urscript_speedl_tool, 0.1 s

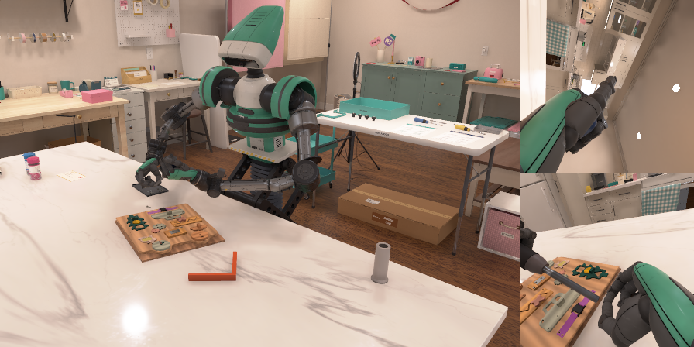R -388 635 1604, 47 64 -61, -75 -8 -66, 0, tips 18 40 106, 19 51 107, 7 44 65, -10 42 58, -21 41 53. L -316 455 1503, -54 -80 26, 62 -18 76, 0, tips 66 -95 79, 22 -38 75, 5 -37 74, -11 -31 69, -28 -40 72. Base. Camera 713, 1 34 94, 100 -2 0

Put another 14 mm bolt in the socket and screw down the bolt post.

speedl(in_tool([0.009, 0.003, 0.003, 0.00, 0.00, 0.00]), a=5) # right
rq_move(255) # right
set_thumb([0.000, 0.000, 0.000]) # right
set_index([0.000, 0.000, 0.000]) # right
set_middle([0.000, 0.000, 0.000]) # right
set_ring([0.000, 0.000, 0.000]) # right
set_little([0.000, 0.000, 0.000]) # right
speedl(in_tool([0.000, 0.000, 0.000, 0.00, 0.00, 0.00]), a=5) # left
rq_move(255) # left
set_thumb([0.000, 0.000, 0.000]) # left
set_index([0.000, 0.000, 0.000]) # left
set_middle([0.000, 0.000, 0.000]) # left
set_ring([0.000, 0.000, 0.000]) # left
set_little([0.000, 0.000, 0.000]) # left
set_base([0.000, 0.000, 0.00])
